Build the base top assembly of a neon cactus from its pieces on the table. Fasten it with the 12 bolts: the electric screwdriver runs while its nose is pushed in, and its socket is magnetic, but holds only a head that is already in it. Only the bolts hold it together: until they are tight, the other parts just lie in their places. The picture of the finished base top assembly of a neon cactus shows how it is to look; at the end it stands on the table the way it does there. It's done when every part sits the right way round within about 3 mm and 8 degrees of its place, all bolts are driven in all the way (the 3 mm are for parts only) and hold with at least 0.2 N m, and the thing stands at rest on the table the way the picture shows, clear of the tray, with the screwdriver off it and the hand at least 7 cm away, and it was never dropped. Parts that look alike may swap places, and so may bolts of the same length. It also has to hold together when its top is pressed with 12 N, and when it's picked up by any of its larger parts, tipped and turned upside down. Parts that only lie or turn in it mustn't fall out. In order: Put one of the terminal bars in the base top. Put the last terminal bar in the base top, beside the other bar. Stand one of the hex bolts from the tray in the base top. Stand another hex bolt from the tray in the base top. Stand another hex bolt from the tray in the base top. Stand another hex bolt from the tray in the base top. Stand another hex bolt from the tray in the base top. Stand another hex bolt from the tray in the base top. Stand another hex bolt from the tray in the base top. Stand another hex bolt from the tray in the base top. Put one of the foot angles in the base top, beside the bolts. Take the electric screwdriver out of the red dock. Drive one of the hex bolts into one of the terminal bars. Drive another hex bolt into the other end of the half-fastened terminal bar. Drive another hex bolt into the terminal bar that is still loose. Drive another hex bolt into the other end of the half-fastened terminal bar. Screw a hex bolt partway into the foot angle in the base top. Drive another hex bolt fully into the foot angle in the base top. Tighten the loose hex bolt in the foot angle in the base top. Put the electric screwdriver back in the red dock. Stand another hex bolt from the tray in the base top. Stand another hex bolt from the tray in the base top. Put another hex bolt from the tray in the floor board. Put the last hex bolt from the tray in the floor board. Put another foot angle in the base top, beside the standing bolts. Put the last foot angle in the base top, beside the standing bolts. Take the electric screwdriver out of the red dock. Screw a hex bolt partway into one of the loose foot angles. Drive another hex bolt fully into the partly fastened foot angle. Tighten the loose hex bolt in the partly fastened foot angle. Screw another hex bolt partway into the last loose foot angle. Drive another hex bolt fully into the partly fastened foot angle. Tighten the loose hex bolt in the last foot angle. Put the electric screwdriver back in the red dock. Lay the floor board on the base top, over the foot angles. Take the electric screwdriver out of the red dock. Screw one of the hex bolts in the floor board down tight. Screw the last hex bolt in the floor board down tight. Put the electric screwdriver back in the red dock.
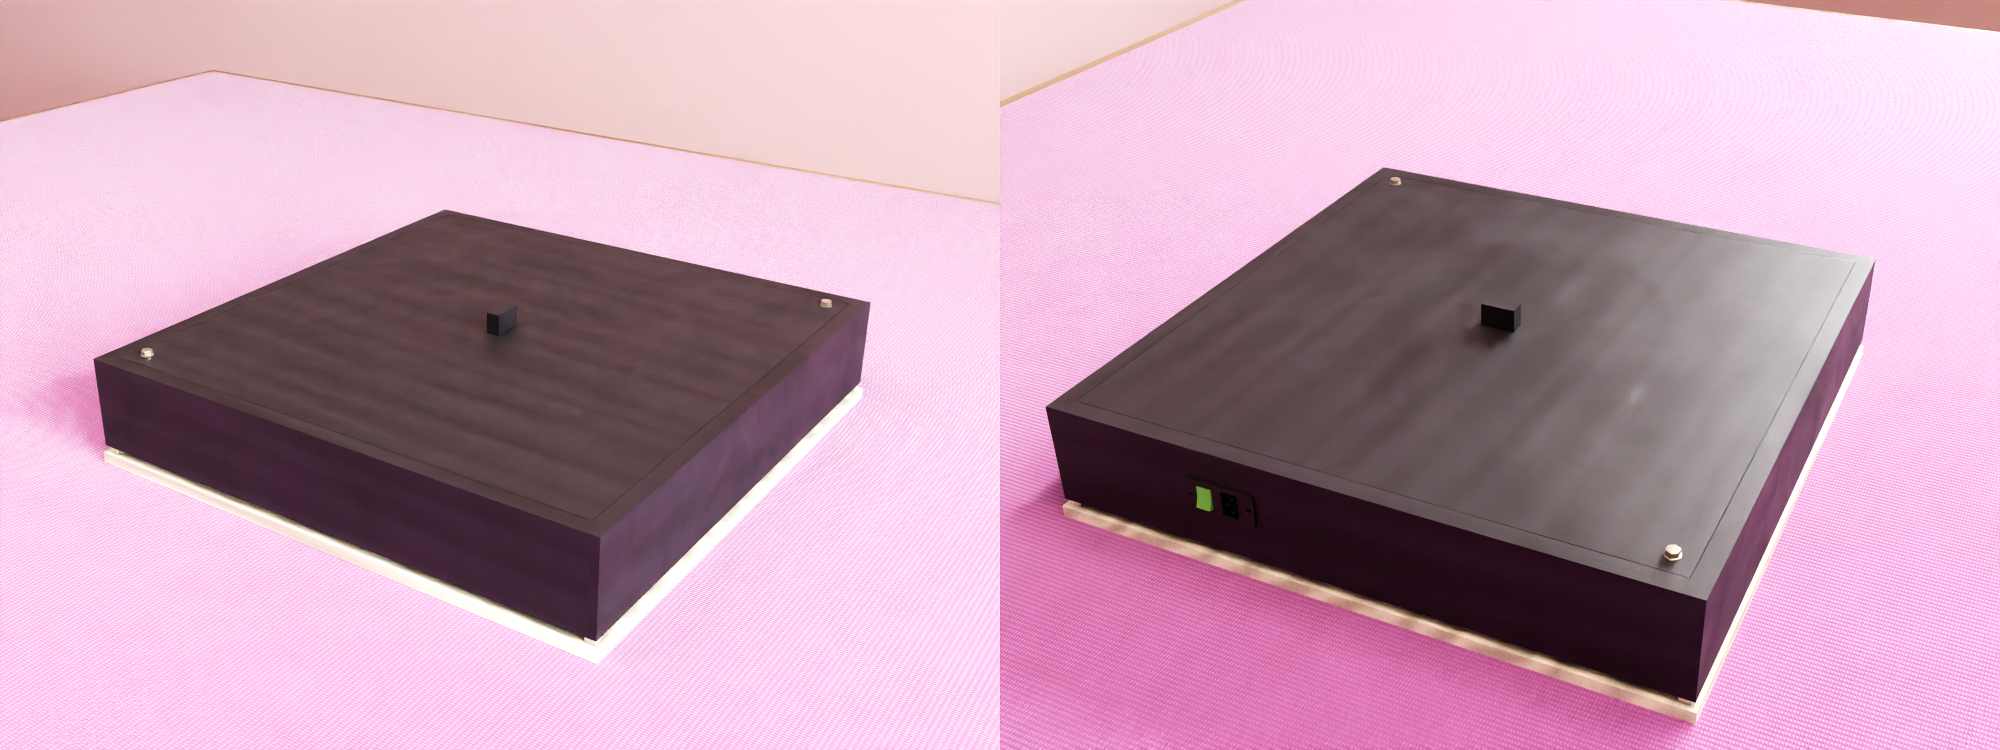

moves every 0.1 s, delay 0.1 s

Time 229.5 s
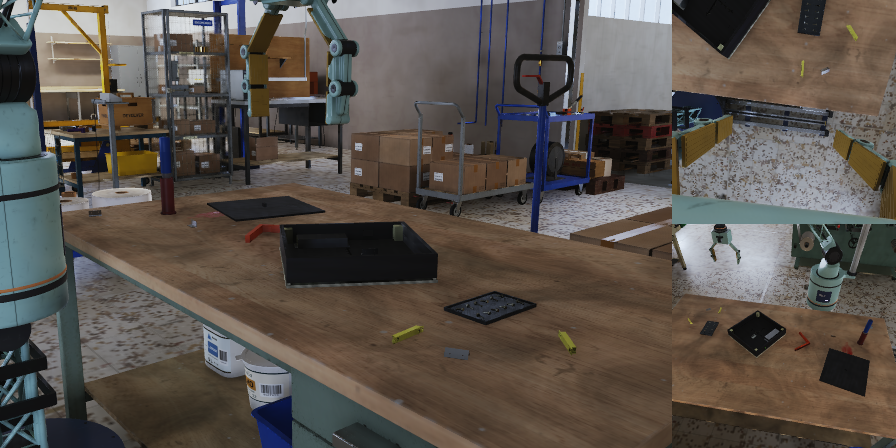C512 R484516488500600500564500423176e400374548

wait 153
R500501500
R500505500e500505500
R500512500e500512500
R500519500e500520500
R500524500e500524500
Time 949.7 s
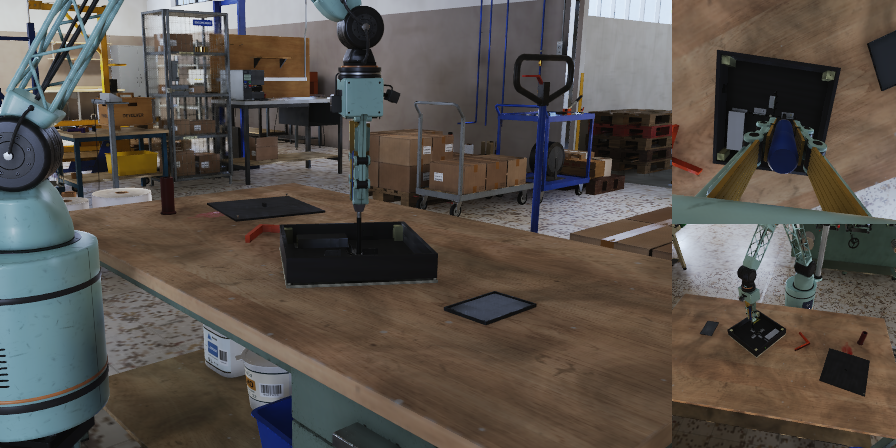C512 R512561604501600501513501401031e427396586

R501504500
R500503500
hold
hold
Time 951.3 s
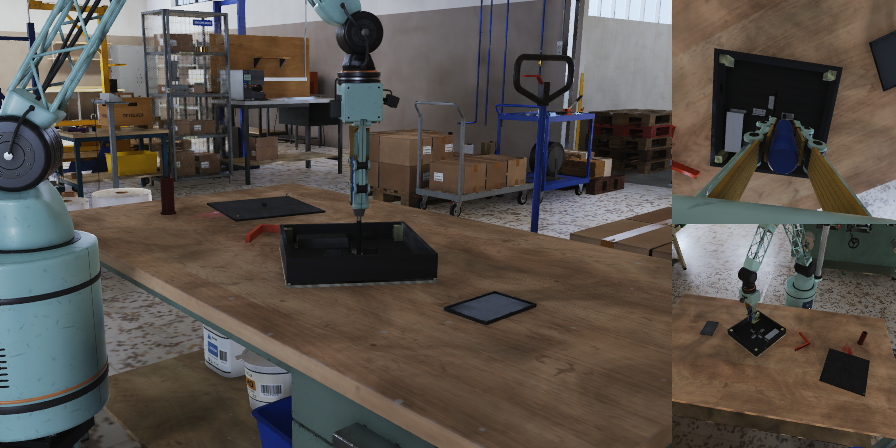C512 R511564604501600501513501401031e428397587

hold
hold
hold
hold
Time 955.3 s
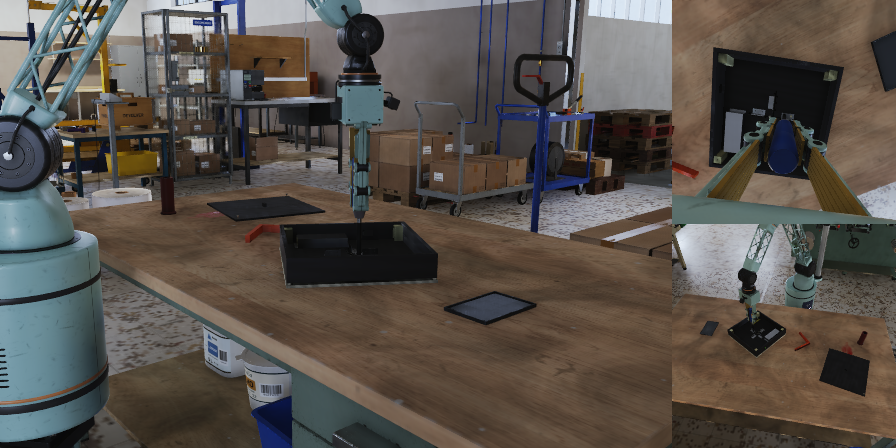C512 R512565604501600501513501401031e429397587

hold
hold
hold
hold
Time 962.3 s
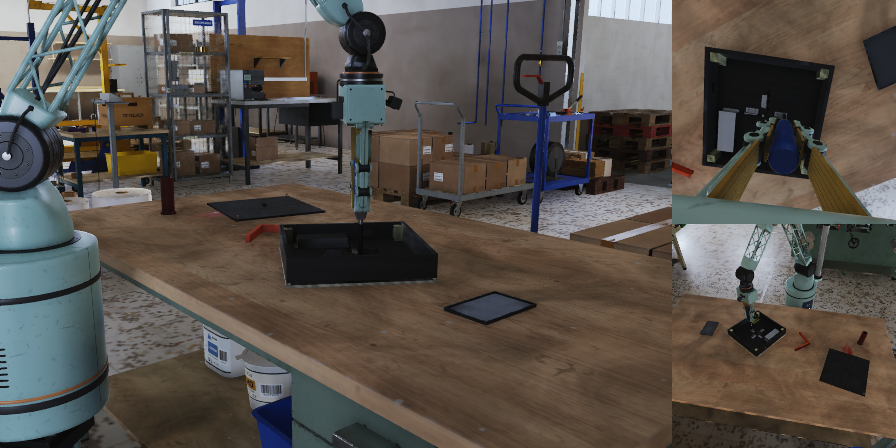C512 R512564599501600501513501401031e429397584

R500503501
hold
hold
hold
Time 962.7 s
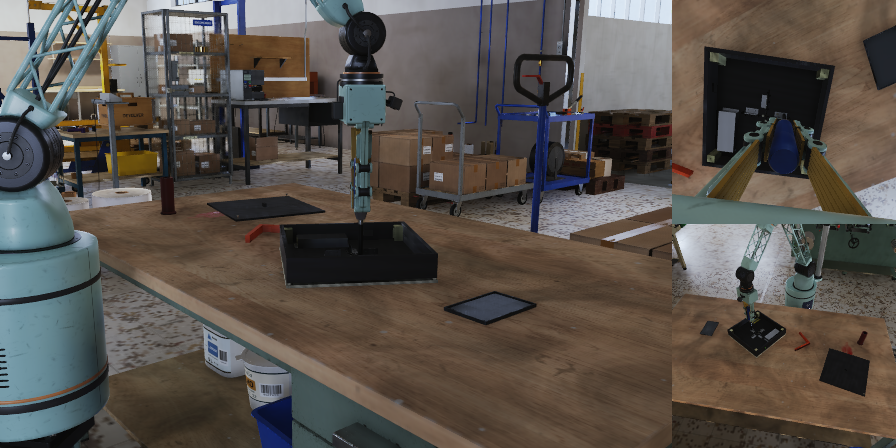C512 R512564599501600501513501401031e429397584

hold
R500503500
hold
hold
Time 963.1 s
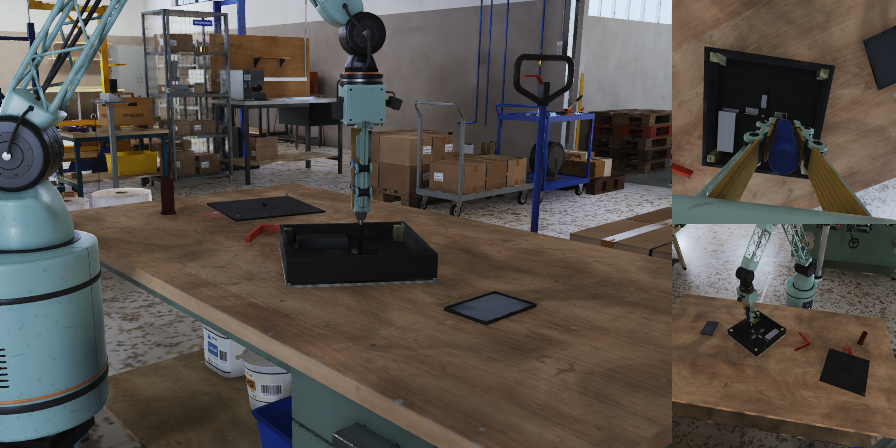C512 R512565599501600501513501401031e429397584

R499503500
hold
R500503500
hold
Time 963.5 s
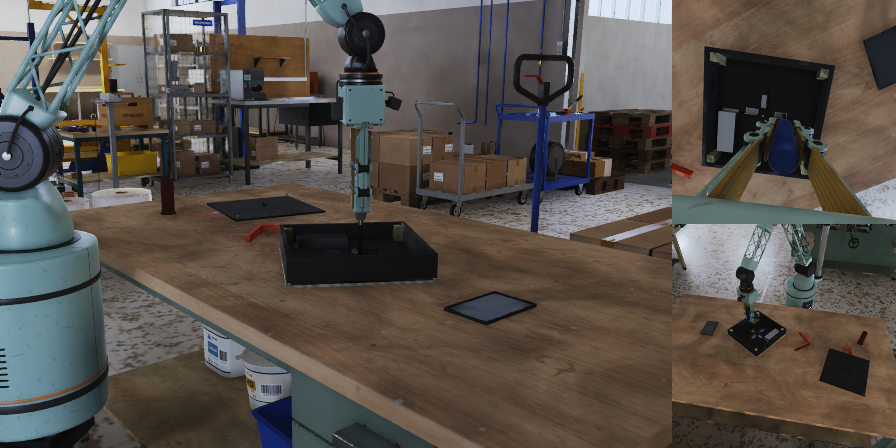C512 R512565599501600501513501401031e429397584

hold
hold
R500503500
hold
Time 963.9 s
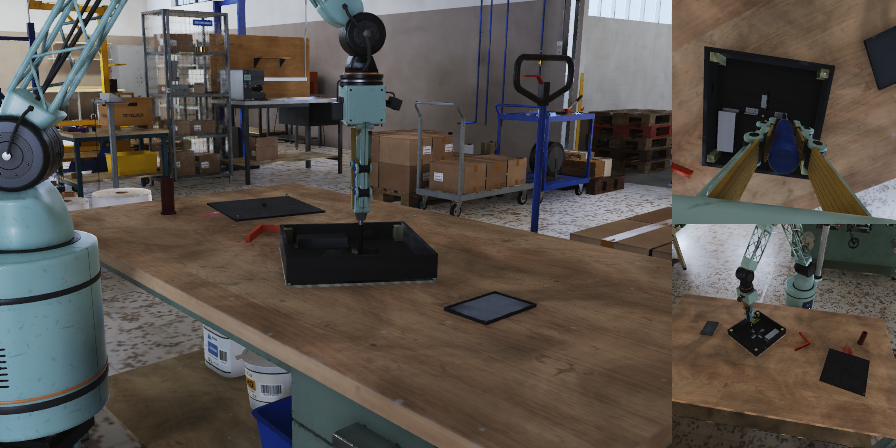C512 R512565599500600501513501401031e429397584

hold
hold
hold
hold
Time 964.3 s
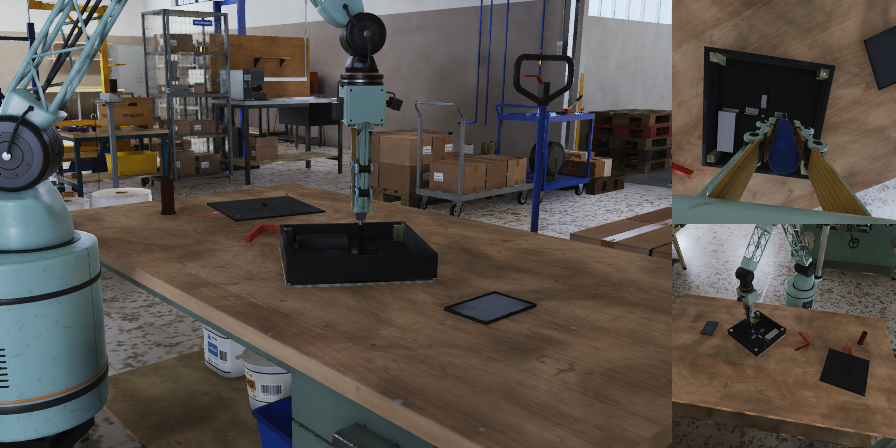C512 R512565599500600501513501401031e429397584

hold
R500502500
R500500500
R500498500
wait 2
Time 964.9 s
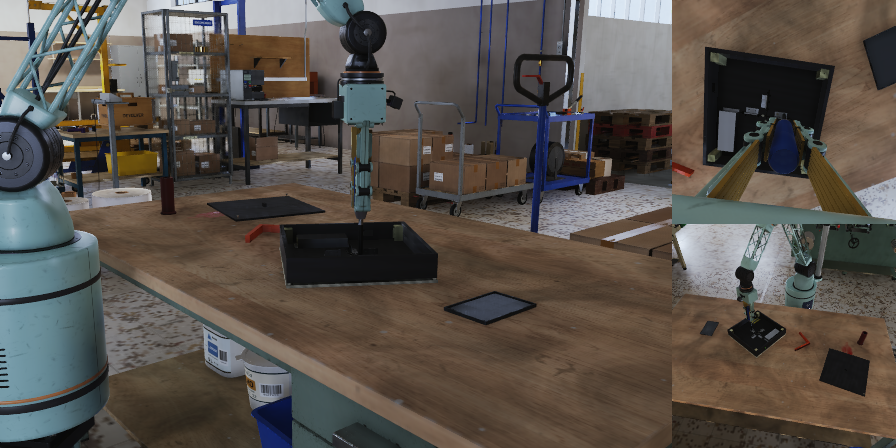C512 R512564599500600501513501401031e429397584

hold
hold
hold
hold
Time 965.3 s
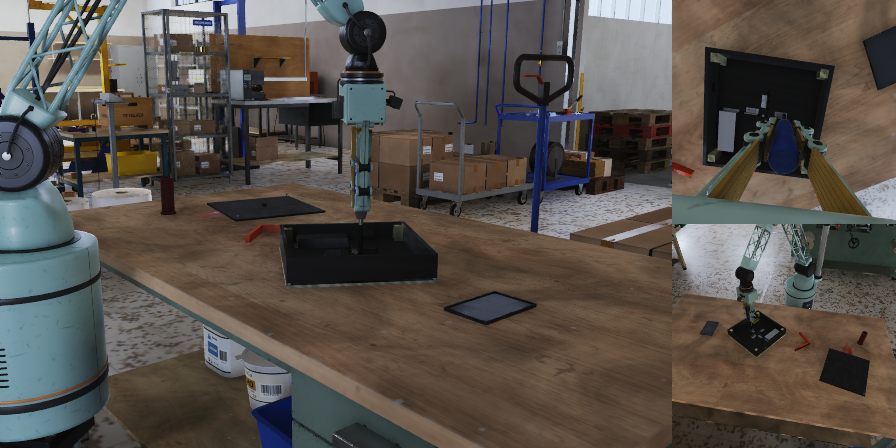C512 R512564599500600501513501401031e429397584

hold
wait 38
R500498500
R499490500
R499483505
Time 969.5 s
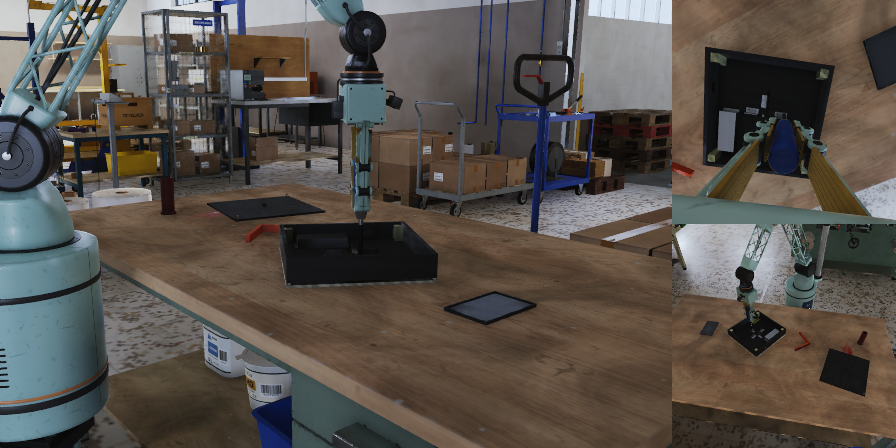C512 R512564599500600501513501401031e428396584

R498484517500500500500
R498492527
R498496530
R498498525
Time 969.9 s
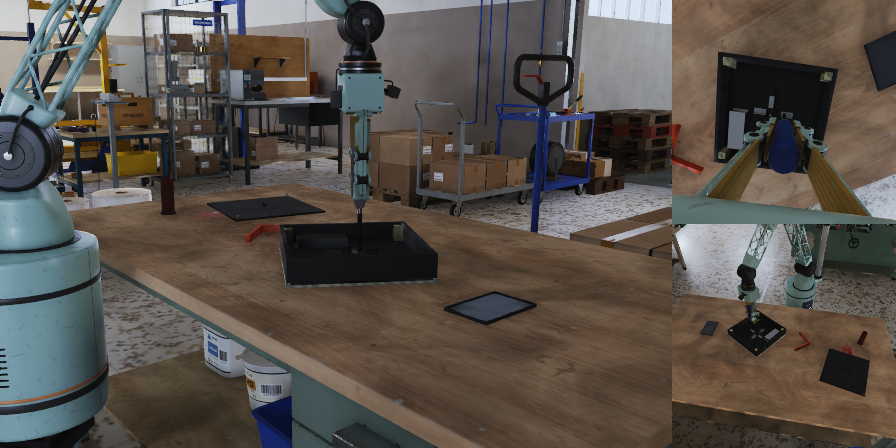C512 R511558607500600500513500401031e425395588

R498500519
R498501512
R499500505501500500500
hold
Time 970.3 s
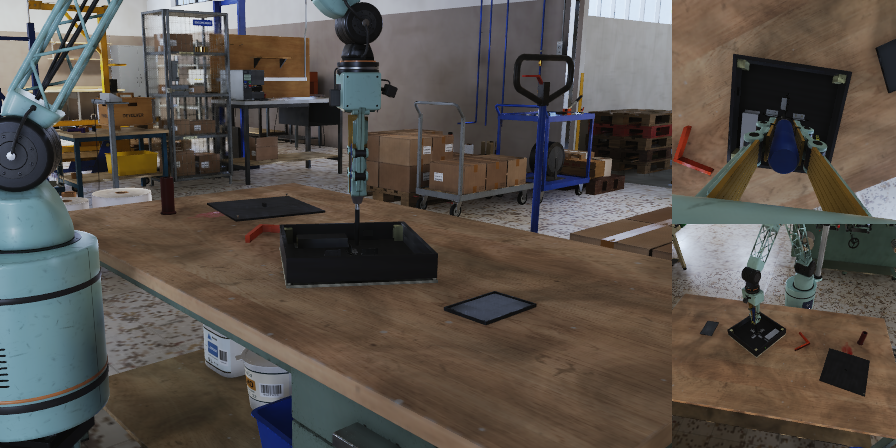C512 R511559614501600500513500401031e425396591

hold
hold
hold
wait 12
R499501500
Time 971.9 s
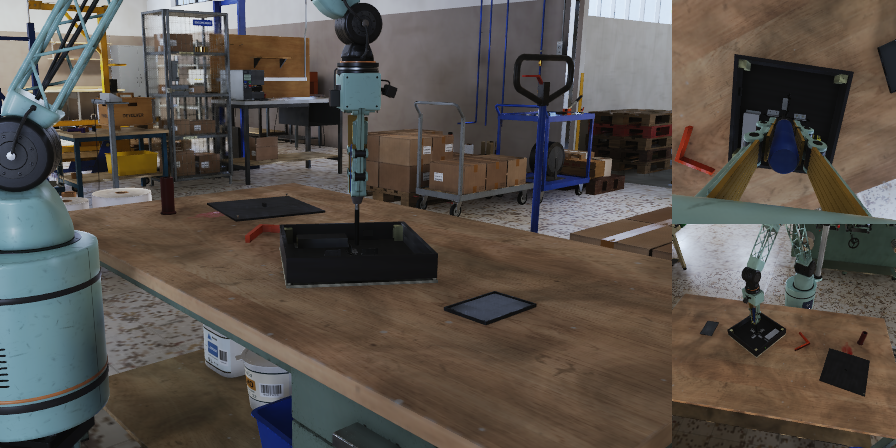C512 R511559614500600501513501401031e425396591

R495506500
R492512499
R493512499
R496509500
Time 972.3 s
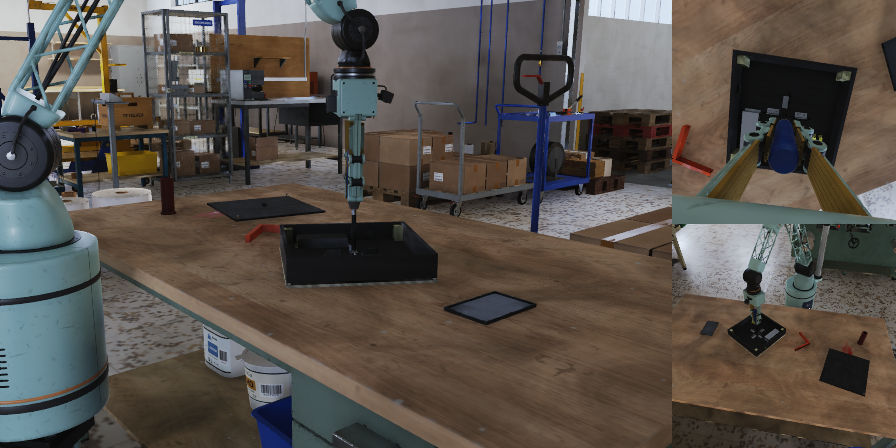C512 R508563614501600501513501401031e426396591

R498506501
R499506500
hold
R500504500
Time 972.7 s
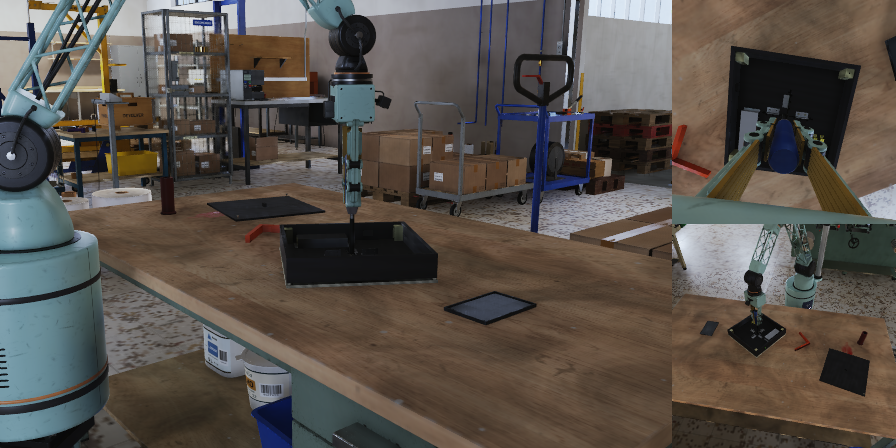C512 R508565614501600500513500401031e427397592

hold
R500502500
R500496499
R500489499
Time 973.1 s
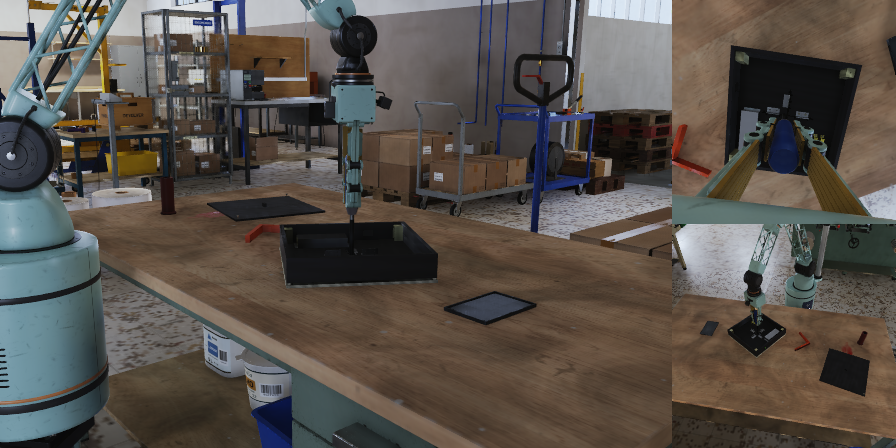C512 R508564614500600501513501401031e427397591

R501484500
R501480500
R500483500
R499487500
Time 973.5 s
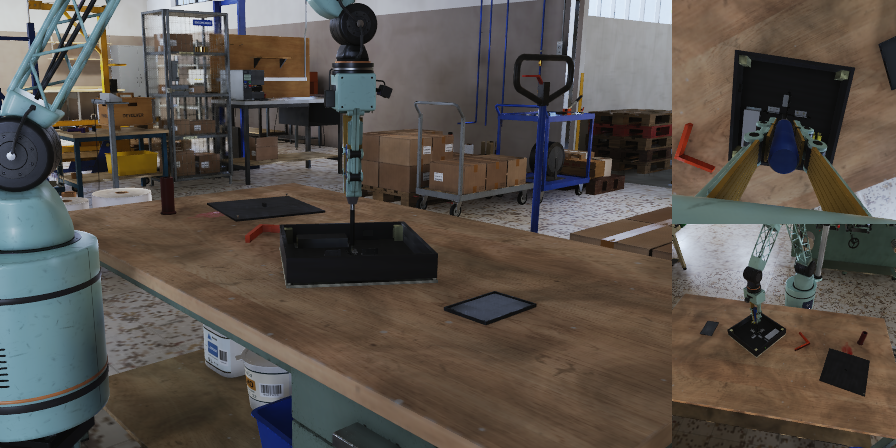C512 R508557614501600501513501401031e422394590

R500492501
hold
R500500500
hold
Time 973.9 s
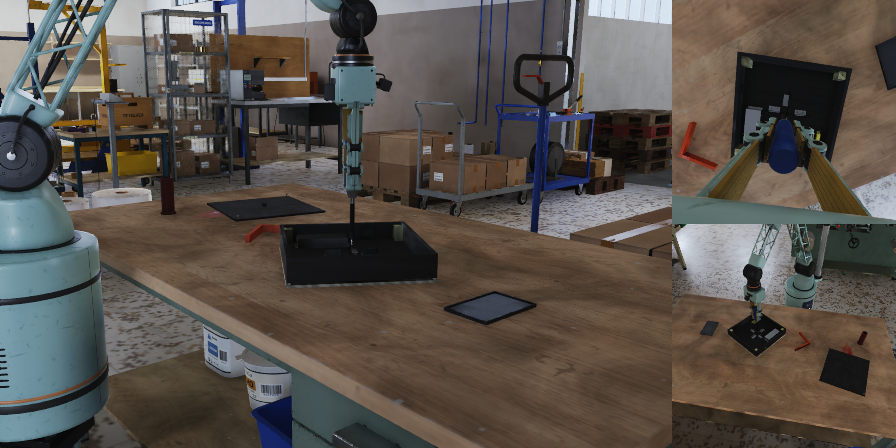C512 R508556614500600501513501401031e422394590

hold
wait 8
R501499503
R503499510
R504501514
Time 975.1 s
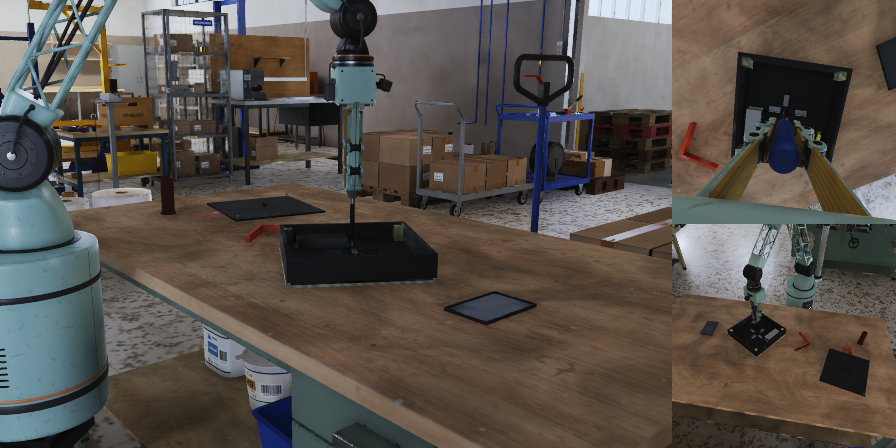C512 R509556616500600501513501401031e422394591

R505506514
R504509511
R501510506
R499507501
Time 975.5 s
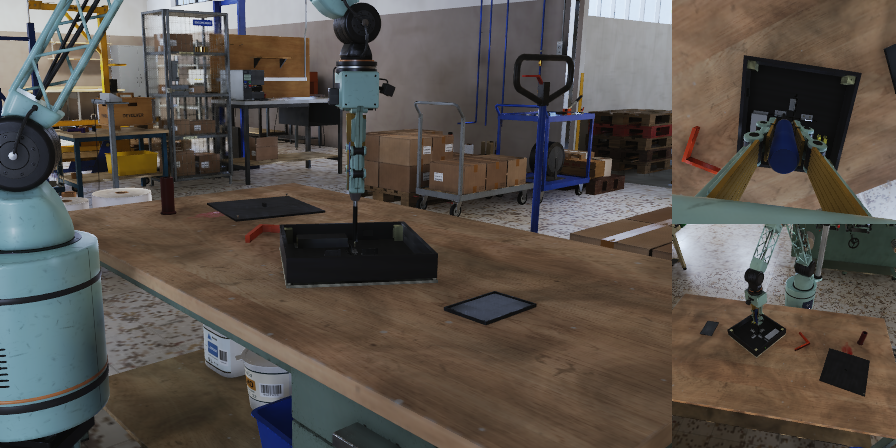C512 R510559620500600500513500401031e425396594

hold
hold
hold
hold
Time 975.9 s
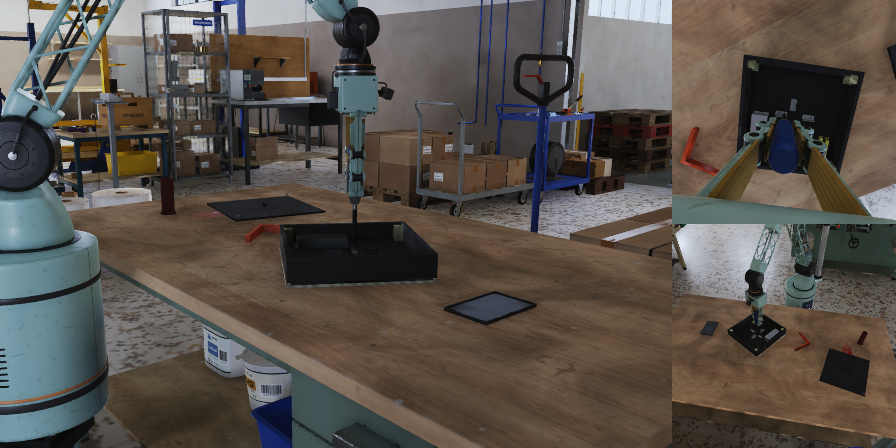C512 R510560620500600501513501401031e425396594

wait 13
R500501500
R500502500
R500502499
R499501499
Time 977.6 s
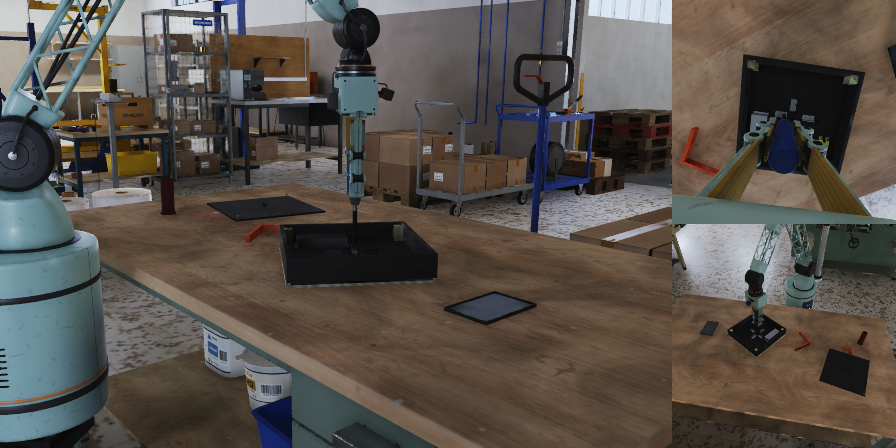C512 R510561620500600501513501401031e426397594

hold
hold
hold
hold
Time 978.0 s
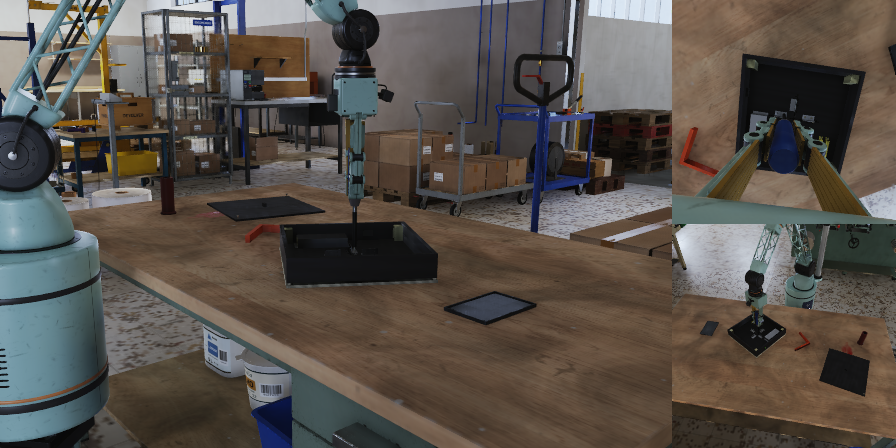C512 R510561620501600501513501401031e426397594

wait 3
R500501500
R500503500
R501504500
R501502500
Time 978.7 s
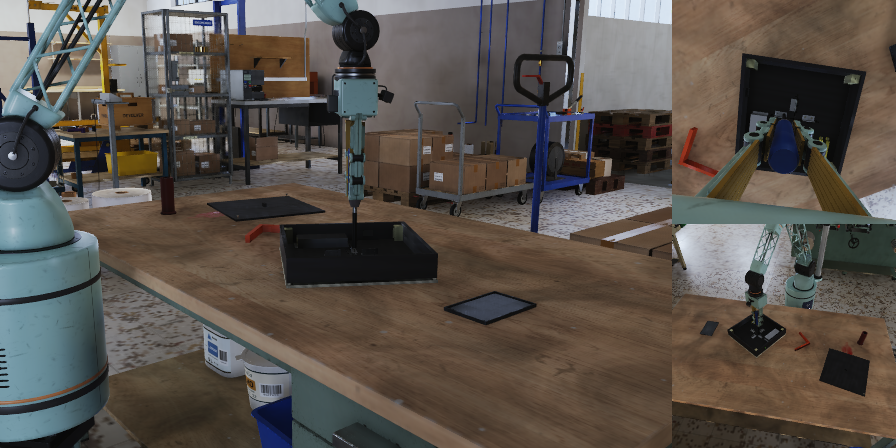C512 R510562620500600501513501401031e427397594

R501501500
R500500500
hold
hold
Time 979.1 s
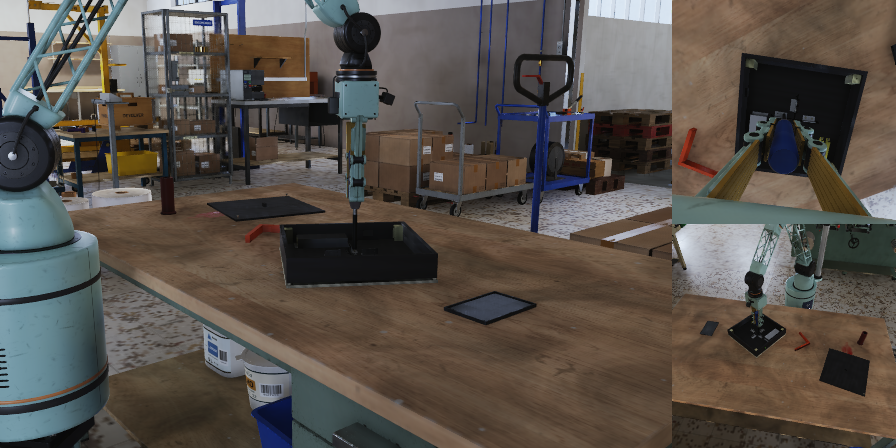C512 R510563620500600501513501401031e427397595

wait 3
R500501500
R500503500
R500504500
R500504500
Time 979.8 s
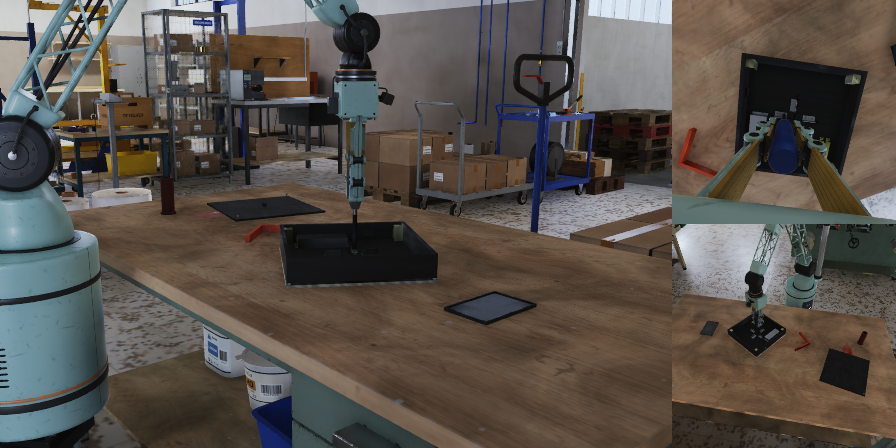C512 R510563620500600501513501401031e427398595

R500504500
hold
hold
hold
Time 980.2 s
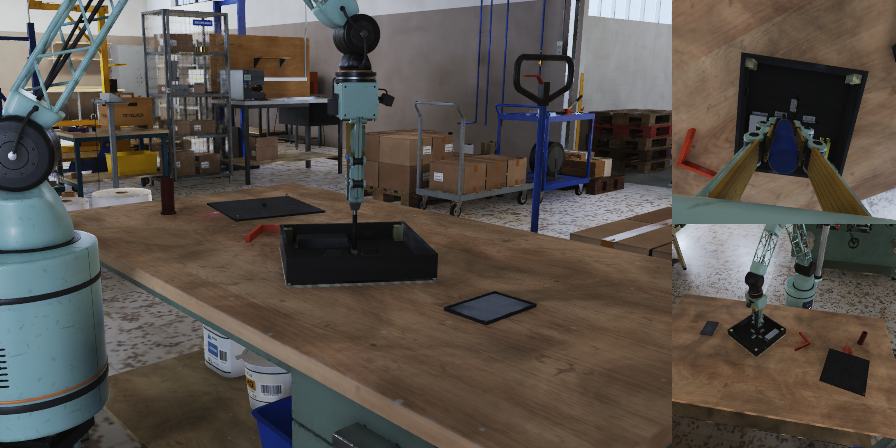C512 R510564620500600501513501401031e428398595

R500504500
hold
hold
hold
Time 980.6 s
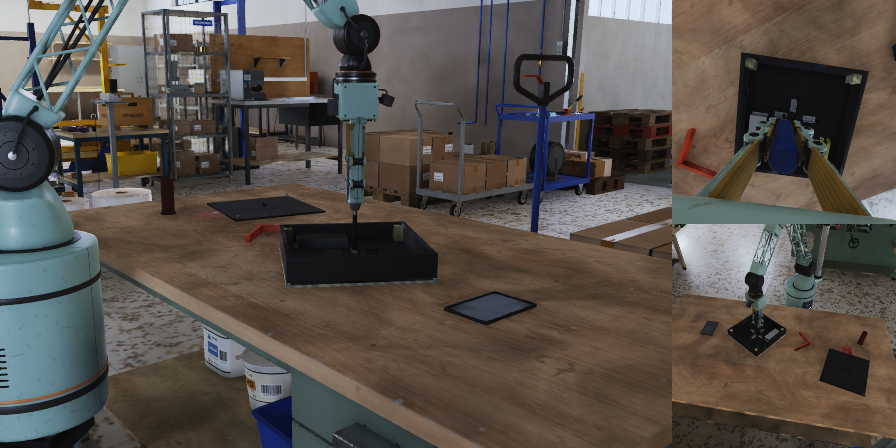C512 R510564620500600501513501401031e428398595

hold
hold
hold
R499503500
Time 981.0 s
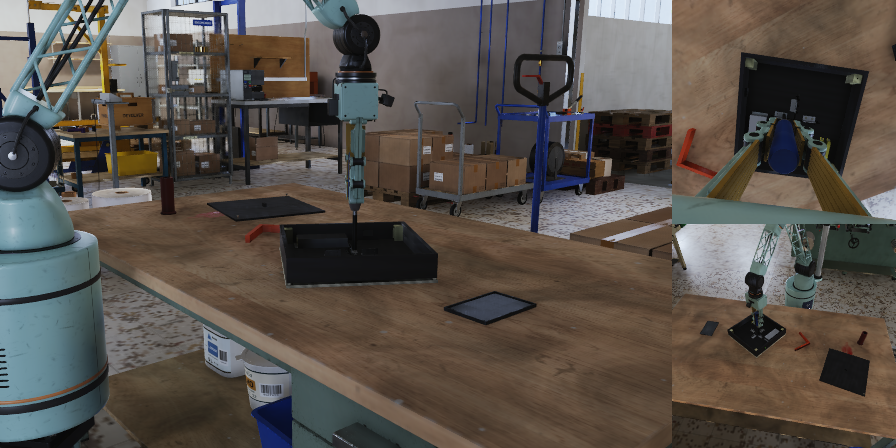C512 R510564620500600501513501401031e428398595

hold
hold
hold
R500504500
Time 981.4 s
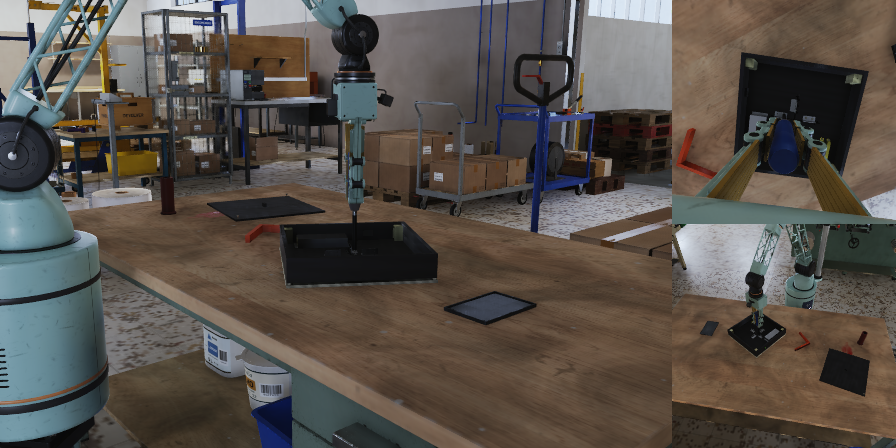C512 R510564620501600501513501401031e428398595

hold
hold
R500501500
R500499501
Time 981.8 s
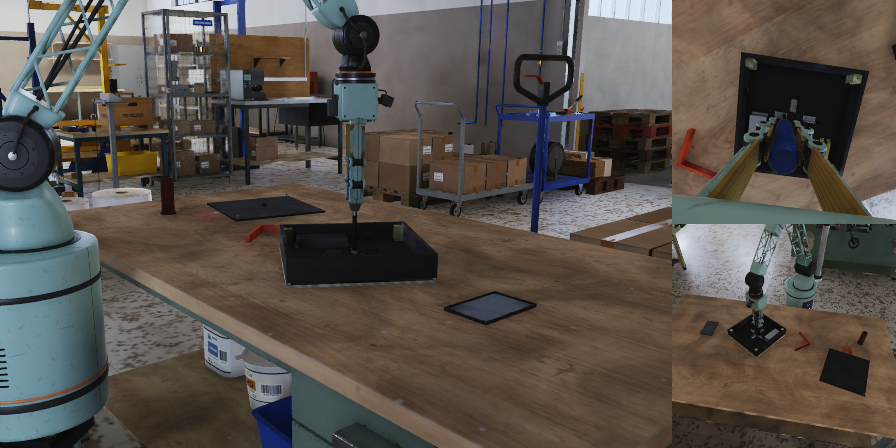C512 R510564620501600501513501401031e428398595

R500499501
hold
hold
hold
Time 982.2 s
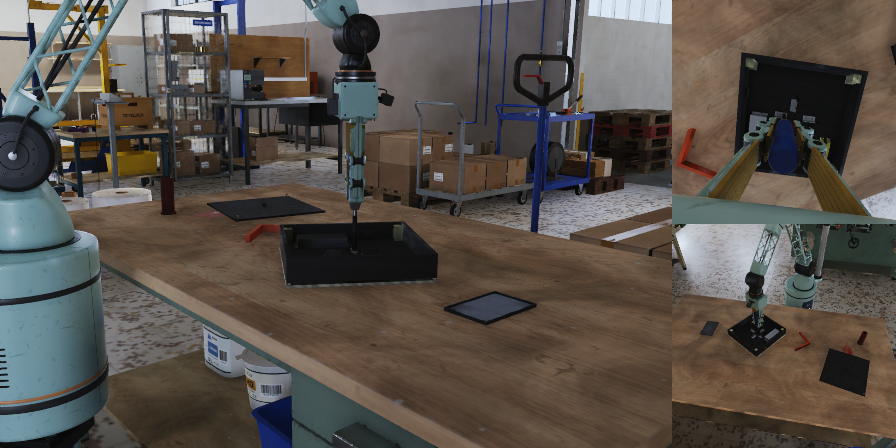C512 R510563620500600500513500401031e427398595

hold
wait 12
R499496498
R498487495
R494483488
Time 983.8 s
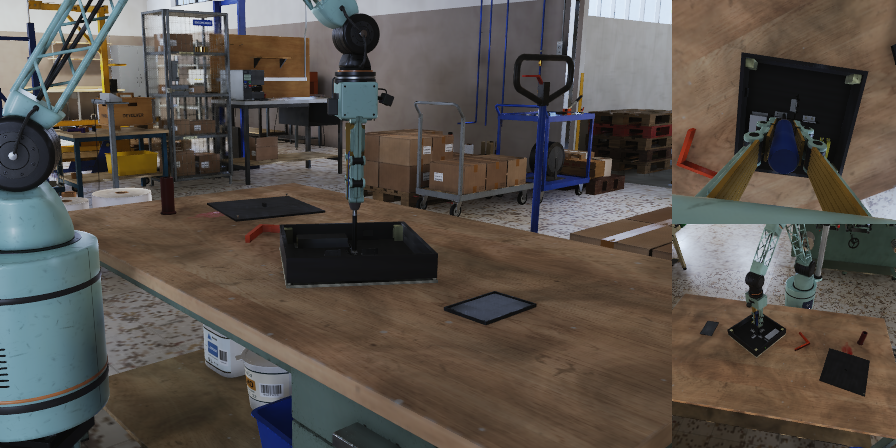C512 R510563620501600501513501401031e426397594

R488489479
R486501477
R491508486
R497509495
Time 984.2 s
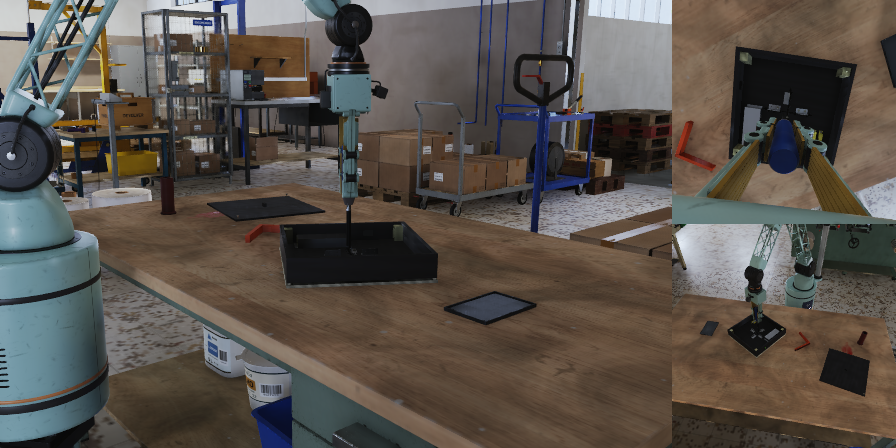C512 R505560612501600502513502401031e422394589

hold
hold
R500499500
R500500500
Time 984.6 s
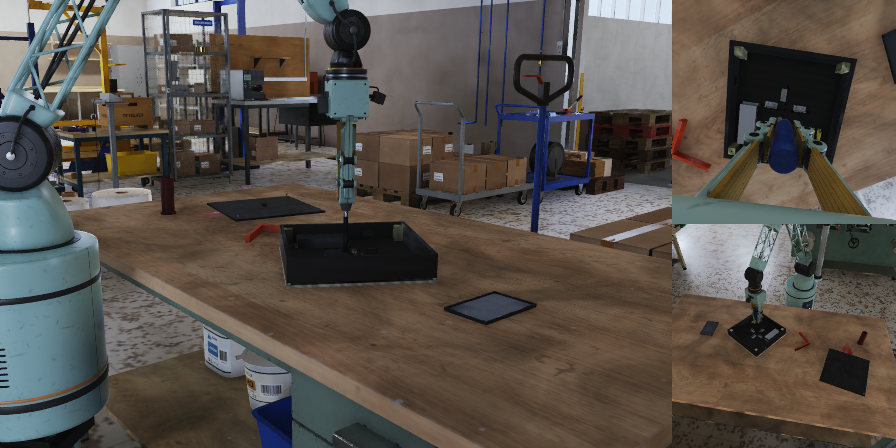C512 R504562611500600501513500401031e423394590

hold
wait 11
R499500500
R499502499
R499504498
